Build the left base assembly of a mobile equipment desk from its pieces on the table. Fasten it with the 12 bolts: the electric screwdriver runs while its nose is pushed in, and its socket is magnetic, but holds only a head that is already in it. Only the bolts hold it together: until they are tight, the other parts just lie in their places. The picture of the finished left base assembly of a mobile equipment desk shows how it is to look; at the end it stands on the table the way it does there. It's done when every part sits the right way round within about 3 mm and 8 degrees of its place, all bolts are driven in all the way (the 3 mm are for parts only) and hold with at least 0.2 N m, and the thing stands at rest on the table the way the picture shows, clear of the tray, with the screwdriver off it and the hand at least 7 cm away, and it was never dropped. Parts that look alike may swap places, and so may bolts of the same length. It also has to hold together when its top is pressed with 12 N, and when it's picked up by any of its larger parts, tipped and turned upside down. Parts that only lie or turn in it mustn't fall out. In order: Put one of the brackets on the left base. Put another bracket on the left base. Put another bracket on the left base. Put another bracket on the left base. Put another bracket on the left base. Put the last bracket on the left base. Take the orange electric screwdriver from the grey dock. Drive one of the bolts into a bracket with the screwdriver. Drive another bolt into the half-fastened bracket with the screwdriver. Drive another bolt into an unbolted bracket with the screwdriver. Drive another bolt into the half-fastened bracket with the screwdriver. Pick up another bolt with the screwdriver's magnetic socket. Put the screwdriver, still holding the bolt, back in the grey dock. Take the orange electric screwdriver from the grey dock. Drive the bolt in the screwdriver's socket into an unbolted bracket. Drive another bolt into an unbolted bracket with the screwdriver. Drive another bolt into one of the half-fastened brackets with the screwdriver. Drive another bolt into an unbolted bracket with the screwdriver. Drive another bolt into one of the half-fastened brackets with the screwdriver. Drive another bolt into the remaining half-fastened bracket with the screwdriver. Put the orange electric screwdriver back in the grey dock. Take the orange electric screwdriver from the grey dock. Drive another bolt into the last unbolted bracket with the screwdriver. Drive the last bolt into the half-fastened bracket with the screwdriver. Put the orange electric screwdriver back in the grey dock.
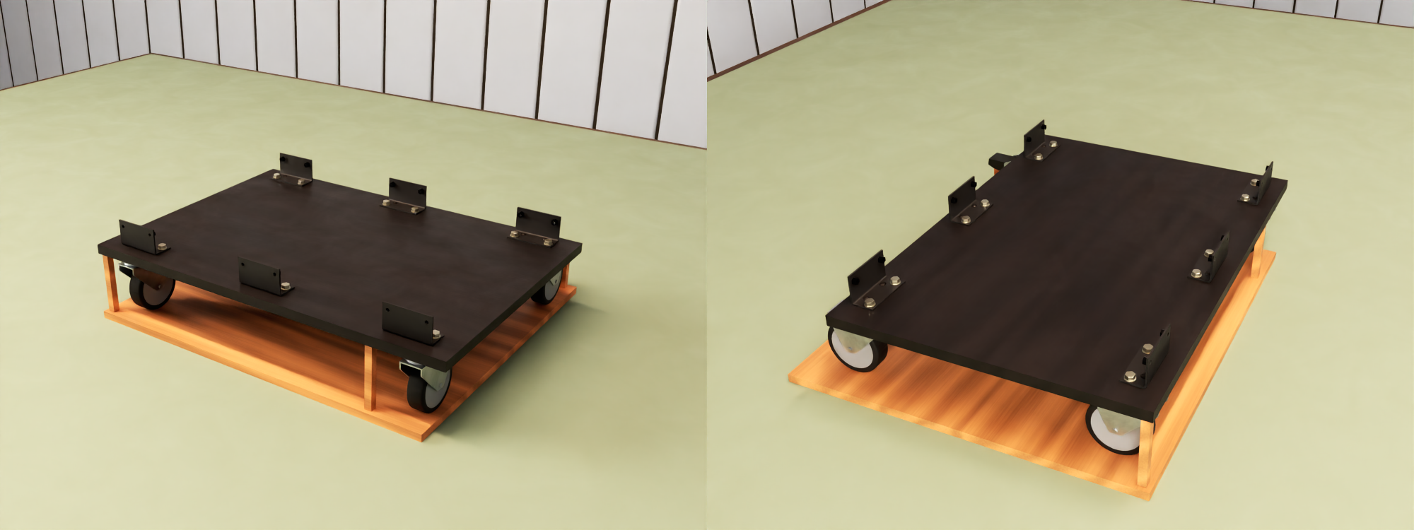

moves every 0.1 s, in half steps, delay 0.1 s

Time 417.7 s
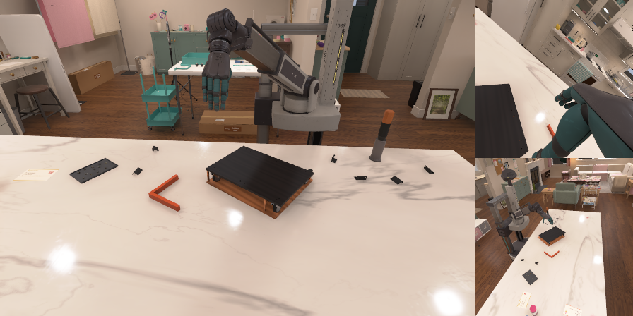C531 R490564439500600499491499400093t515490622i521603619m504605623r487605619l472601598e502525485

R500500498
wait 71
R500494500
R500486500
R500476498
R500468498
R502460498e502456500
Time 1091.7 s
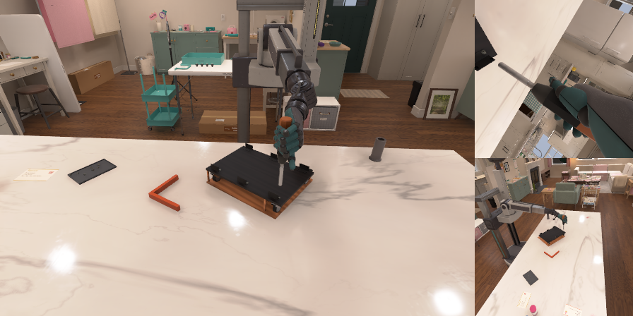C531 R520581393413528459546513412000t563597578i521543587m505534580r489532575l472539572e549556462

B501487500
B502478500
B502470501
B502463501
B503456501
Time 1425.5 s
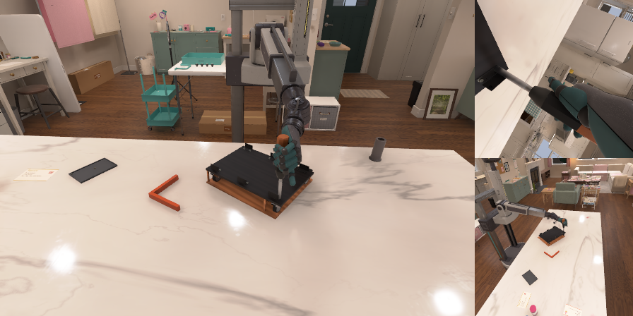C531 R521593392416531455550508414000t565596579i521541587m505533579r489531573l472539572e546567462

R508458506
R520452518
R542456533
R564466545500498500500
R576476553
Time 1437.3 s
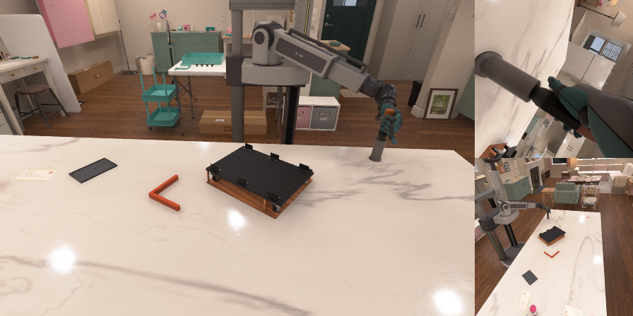C531 R635607472420530448556509418000t565596579i521541586m505533579r489531573l472539572e638578534

R498506498
R497504497
hold
R498498498
hold
hold
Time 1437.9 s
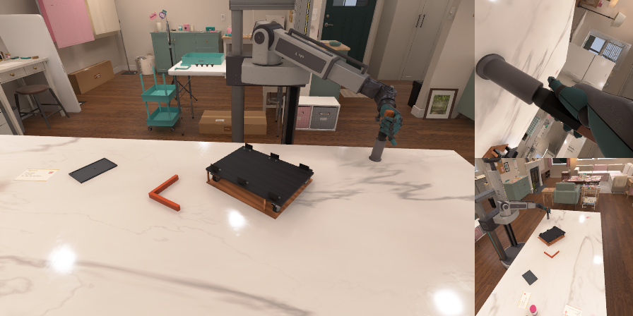C531 R635608473420530448557509418000t565596579i521541586m505533579r489531573l472539572e638578534

hold
R497500497
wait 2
Ri500499497m500501497r500501499l500500501
Ri500509509m500514519r500512518l500506511
Ri501530521m500543535r499536533l497528523
Ri501539521m500555532r498549532l496534521
R495500497i501533512m500545518r498540519l496528512
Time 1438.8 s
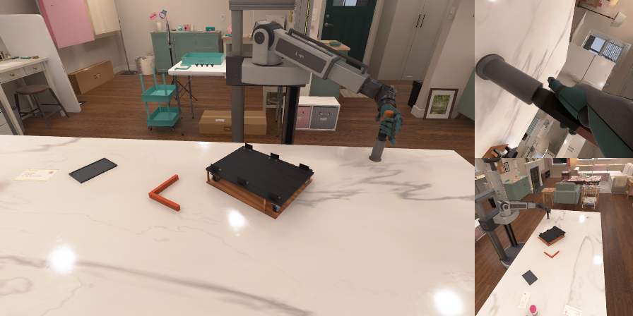C531 R635608473420530448557509418000t565595579i521551597m505547598r489543591l472547584e638578534

Ri502518504m500522504
Ri502511501m500509501r499511502l499506500
Rm500503500l499503500
hold
Ri500501500
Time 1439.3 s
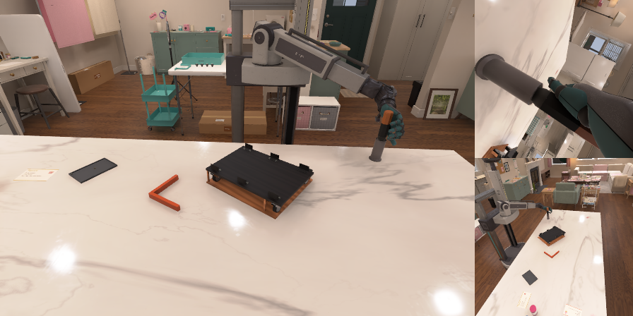C531 R635608472420530448556509418000t565595580i524587610m505592616r487586611l468576596e638578534

hold
Rt499501501
hold
hold
R499500496
R503500497t499500500
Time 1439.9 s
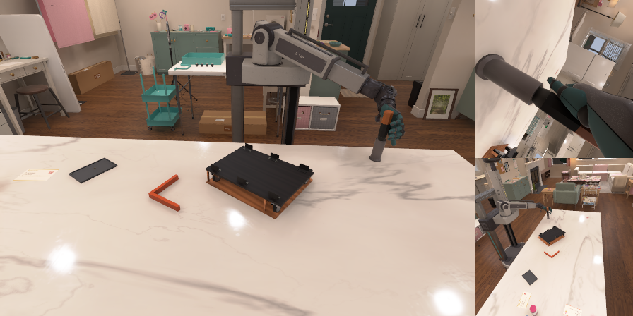C531 R635608472420530448556509418000t565596580i524588610m505592616r486587611l467576596e638579534

R516500496
R530502495t499500500
R550502493t500500499
R568502493
R580500492
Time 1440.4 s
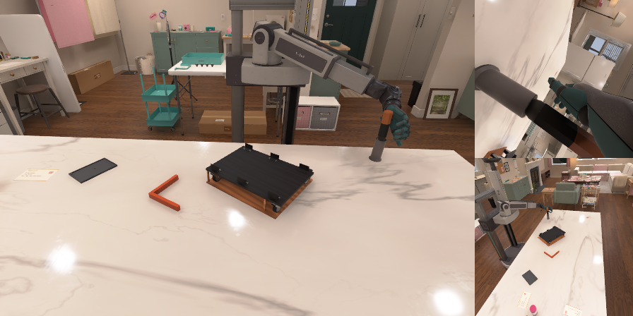C531 R642609472420530448556509418000t563596580i524588610m505592616r486587611l467576596e645579532

R584498491
R570498494
R549498497
R524498499
hold
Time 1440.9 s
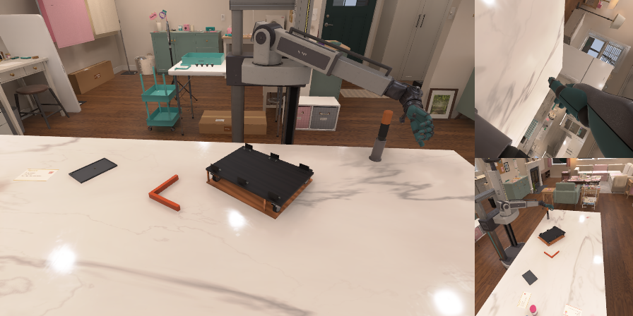C531 R662608470420530449556509418000t564596579i524588610m505592616r486587611l467576596e664580530

R497500497
hold
hold
hold
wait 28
R494498501
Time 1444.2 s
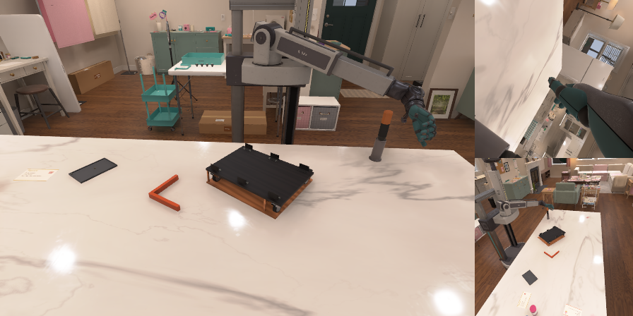C531 R663608470420530448556509418000t564596579i524588610m505592616r486587611l467576596e665580530

R486496509500502502500
R477494517498506502500
R468494524498508502500
R465496526498508502500
R470500521498508500500
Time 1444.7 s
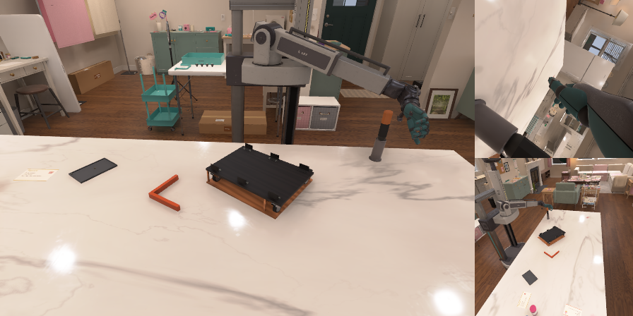C531 R658607475417528451553509416000t564596579i524588610m505592616r486587611l467576596e662579533

R478502513
R489500507
hold
hold
hold
hold
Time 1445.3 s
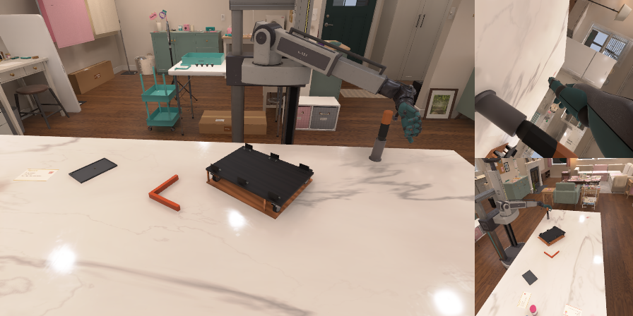C531 R654607478416528453550508414000t564596579i524588610m505592616r486587611l467576596e659580536

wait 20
R494500499500498500500
R488500501500492500500
R478500501500486500500
R462502505500476500500
R450502507500470500500
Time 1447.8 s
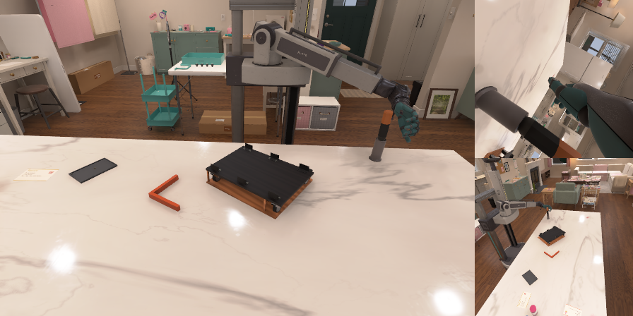C531 R650608478422528444560508420000t564596579i524588610m505592616r486587611l467576596e650580539

R448500506500472500500
R449500503500478500500
R455500500
R462500496
R472500494
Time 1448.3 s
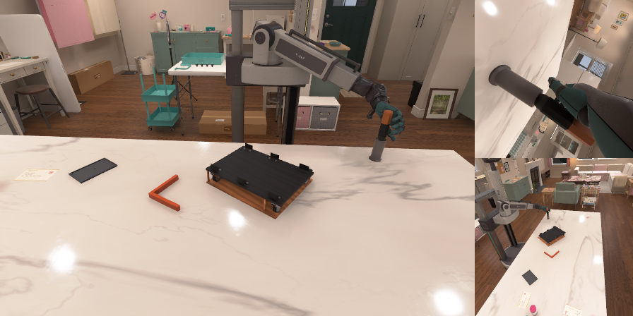C531 R639608479431527433571508430000t564596579i524588610m505592616r486587611l467576596e633579543

R481498496
R485498497
hold
R496500499
hold
Rt501499501
hold
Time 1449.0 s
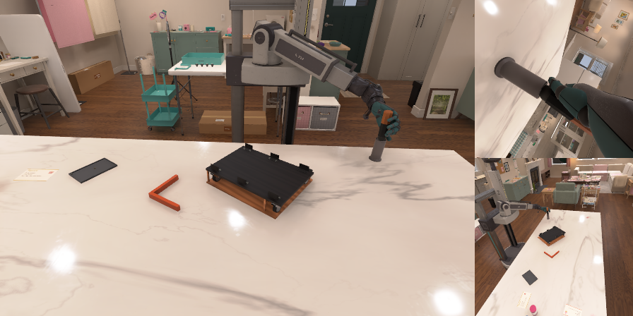C531 R635608479431527433571508430000t564596580i524588610m505592616r486587611l467576596e629579543

Ri500499500m500499500r500499500l500499500
Ri499488498m500487498r501488498l502490499
Ri499485497m500483497r501484497l502487498
Ri499485496m500484496r501485496l502488497
Ri499486495m500485494r501485494l502489495
Ri500499500m500486493r501486493l502489495
Ri500502501m500486492r501487493l501489494
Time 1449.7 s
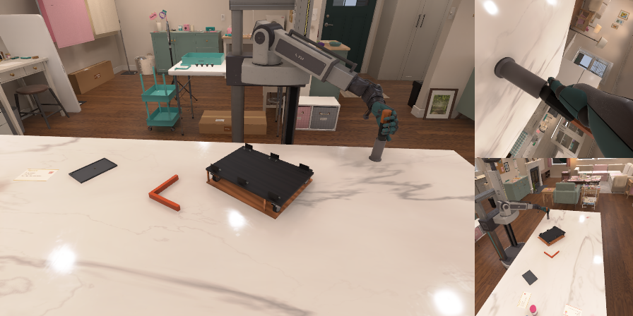C531 R635608479431527433571508430000t565595580i522572606m505573612r488568607l470562593e629579543

Rm500487491r500488491l500499500
Rm500487490r500488490l500502501
Rm500487489r500488489
Ri500497499m500499499r500499499l500498499
Rt499500500i500496498m500499498r500499499l500498499
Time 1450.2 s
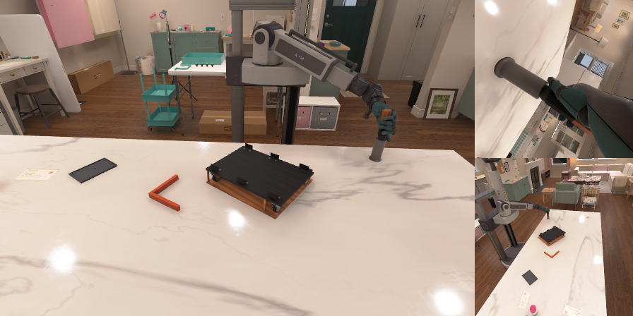C531 R635608478431528433571508430000t565595580i522574607m505551597r488547592l470557591e629579543

Rt499501500i500494498m500498497r500499498l500498499
Ri500494497m500497496r500498497l500497498
Ri500493496m500496495r500497496
Ri500493496r500497496l501497498
Rm500497495l501498498
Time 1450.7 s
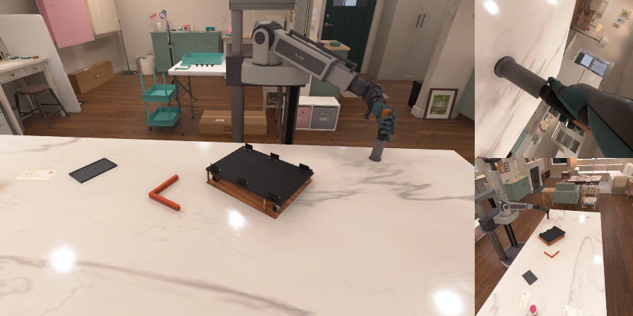C531 R635608478431527433571509430000t565596580i522566604m505552597r489547591l470554589e629579543

Ri500495497m500497495r500497496
Rm500497495r500498496l500498498
Rt500499500i499495497m500497495r500498496
Ri499495497m500497495r500498496
Ri500495497m500497495r500498496l500498498
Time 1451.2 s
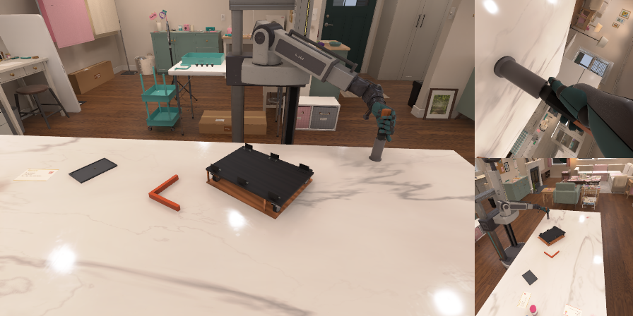C531 R635608478431527433571508430000t564596579i522562601m505548593r489544587l471551586e629579543

Ri500496497m500497495r500498496
Ri500496497r500498496
Ri500496496m500497495r500498496l500498498
Rr500498496
Ri500496496r500498496
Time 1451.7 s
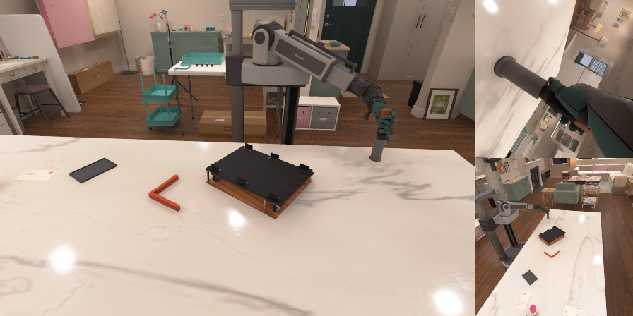C531 R635608478430527433571508430000t564596579i522560599m505546591r489542585l471548583e629579543

Rm500497495r500498496l501499498
Ri500496496l501499498
R500500500502498500500r500498496
R501500496504496501500i500496496m500498495r500498496l500499498
R503500493507496503500m500498495l500499498
